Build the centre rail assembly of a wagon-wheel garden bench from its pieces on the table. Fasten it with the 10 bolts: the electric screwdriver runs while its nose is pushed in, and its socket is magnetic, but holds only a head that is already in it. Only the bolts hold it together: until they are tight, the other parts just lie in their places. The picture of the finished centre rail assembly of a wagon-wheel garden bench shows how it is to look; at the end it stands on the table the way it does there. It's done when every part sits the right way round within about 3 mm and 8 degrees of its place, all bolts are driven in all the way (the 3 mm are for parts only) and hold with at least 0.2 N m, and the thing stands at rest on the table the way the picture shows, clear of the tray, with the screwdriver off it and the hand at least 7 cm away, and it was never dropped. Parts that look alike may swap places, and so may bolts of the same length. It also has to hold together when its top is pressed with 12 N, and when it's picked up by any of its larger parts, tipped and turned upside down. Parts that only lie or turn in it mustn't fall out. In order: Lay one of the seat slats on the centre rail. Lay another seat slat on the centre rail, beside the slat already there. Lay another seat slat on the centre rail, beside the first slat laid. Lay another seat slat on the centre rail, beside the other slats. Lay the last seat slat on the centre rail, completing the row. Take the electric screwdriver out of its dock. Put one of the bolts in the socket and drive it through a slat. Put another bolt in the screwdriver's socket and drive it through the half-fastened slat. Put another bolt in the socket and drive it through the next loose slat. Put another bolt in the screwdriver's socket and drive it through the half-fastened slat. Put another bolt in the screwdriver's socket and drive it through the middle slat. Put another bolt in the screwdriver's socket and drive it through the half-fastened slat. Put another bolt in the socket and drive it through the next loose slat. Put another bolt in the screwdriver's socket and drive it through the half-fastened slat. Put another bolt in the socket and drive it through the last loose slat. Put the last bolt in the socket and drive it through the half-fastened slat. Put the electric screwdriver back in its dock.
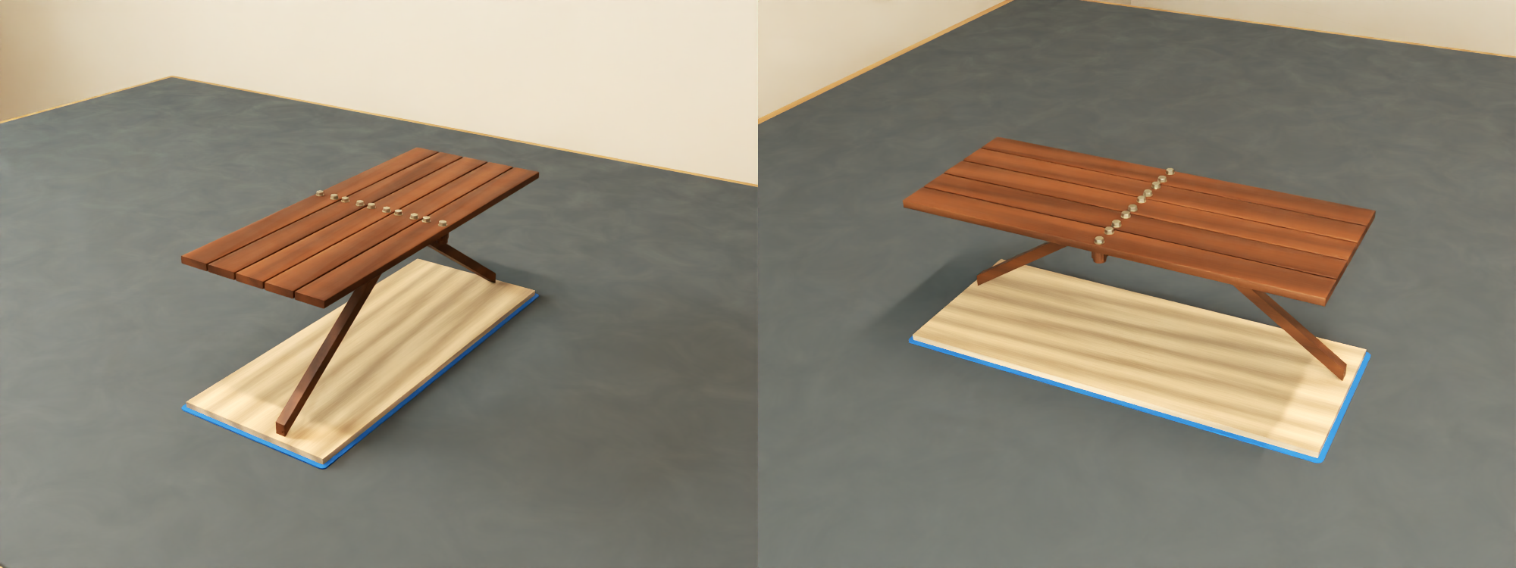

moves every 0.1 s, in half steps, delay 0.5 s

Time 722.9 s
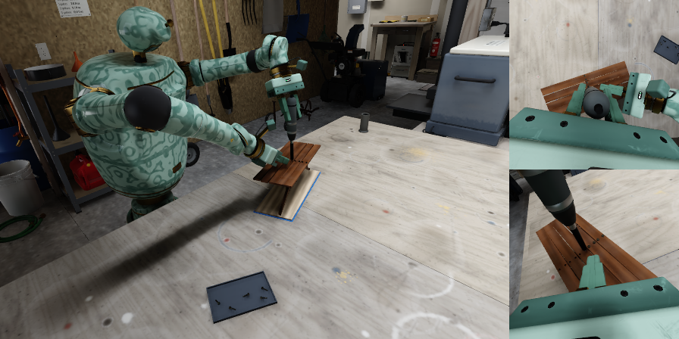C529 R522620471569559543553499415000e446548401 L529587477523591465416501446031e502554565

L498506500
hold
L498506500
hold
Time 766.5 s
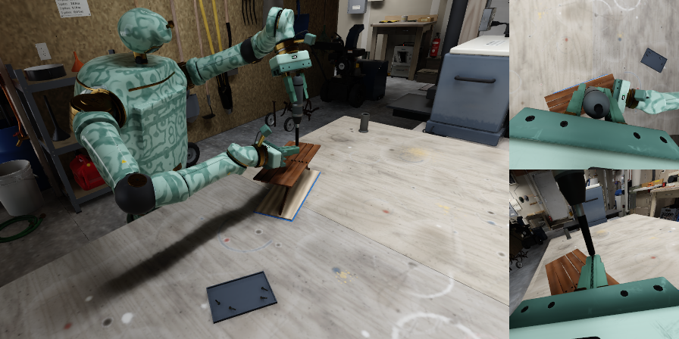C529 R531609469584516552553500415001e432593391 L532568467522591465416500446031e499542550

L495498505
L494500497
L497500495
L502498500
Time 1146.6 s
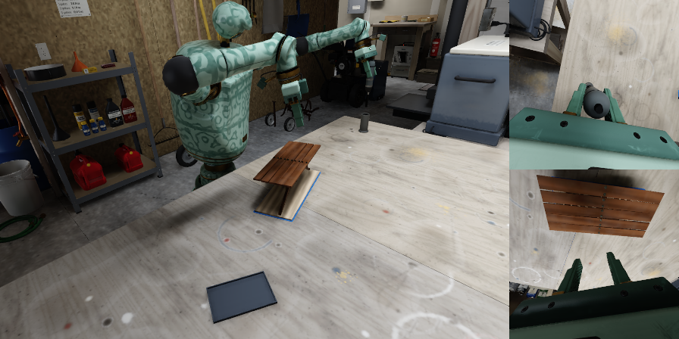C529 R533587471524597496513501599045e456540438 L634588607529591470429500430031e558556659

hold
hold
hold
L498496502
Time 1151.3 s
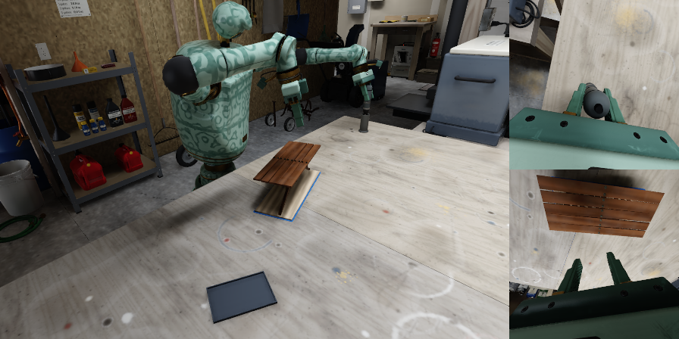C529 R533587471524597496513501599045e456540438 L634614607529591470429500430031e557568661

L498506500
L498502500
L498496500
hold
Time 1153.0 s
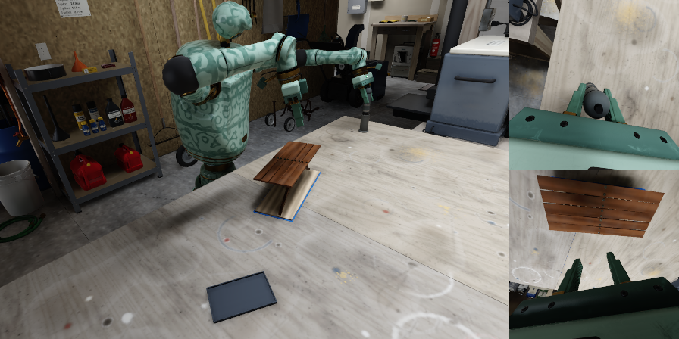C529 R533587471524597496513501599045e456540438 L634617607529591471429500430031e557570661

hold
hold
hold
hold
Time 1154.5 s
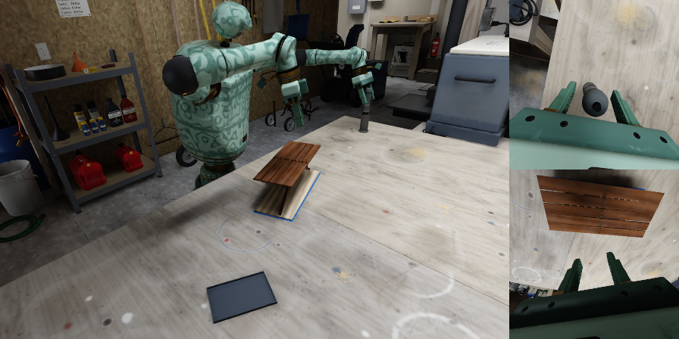C529 R533587471524597496513501599045e456540438 L634616607529591471429500430064e557569662

L475426528500500502507
L472430529
L472434529500500500503
L476448522
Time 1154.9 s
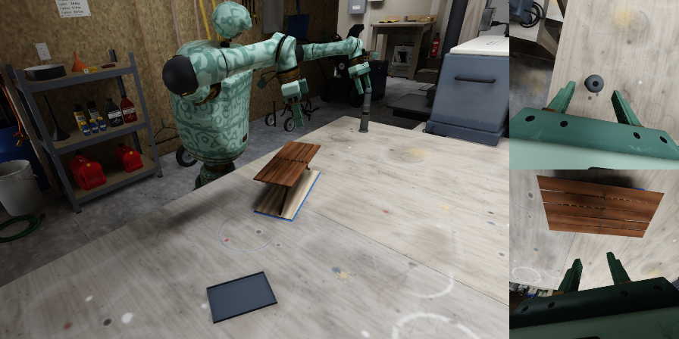C529 R533587471524597496513501599045e456540438 L629603612530591471429501430067e554564667

L483466513
L491484504
hold
hold
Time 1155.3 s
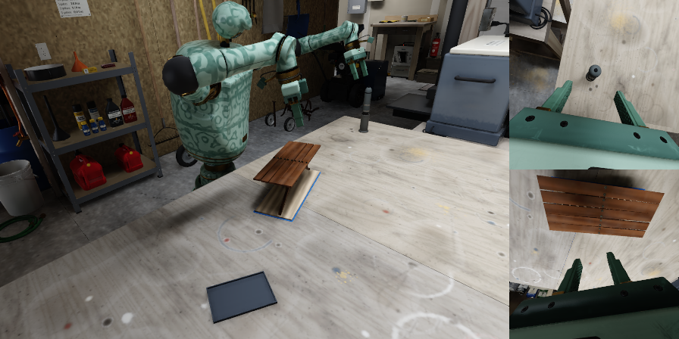C529 R533587471524597496513501599045e456540438 L624587617529591471429500430077e551558672

hold
hold
hold
hold
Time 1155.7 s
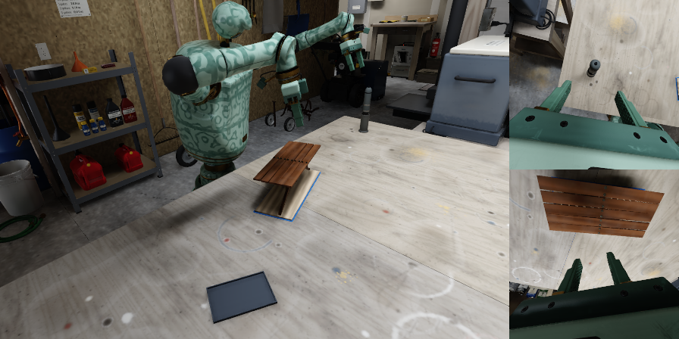C529 R533587471524597496513501599045e456540438 L620580621529591470429500430080e549555674

hold
hold
hold
hold
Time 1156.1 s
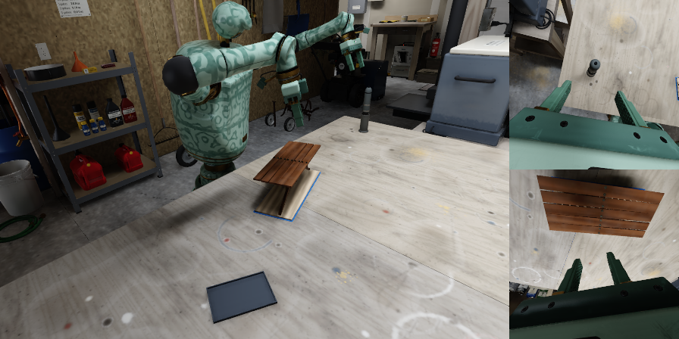C529 R533587471524597496513501599045e456540438 L620580621529591471429500430080e549555674

hold
hold
hold
hold
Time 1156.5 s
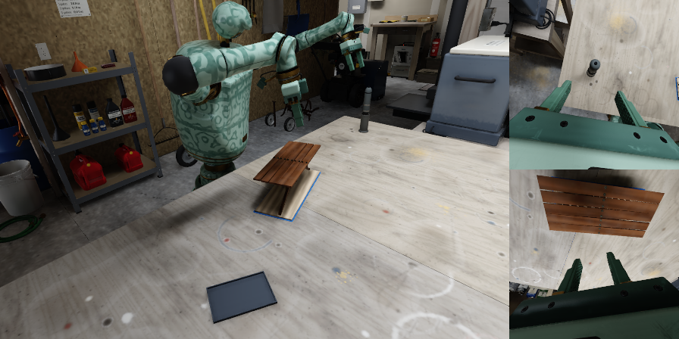C529 R533587471524597496513501599045e456540438 L620580621529591471429500430080e549555674

done
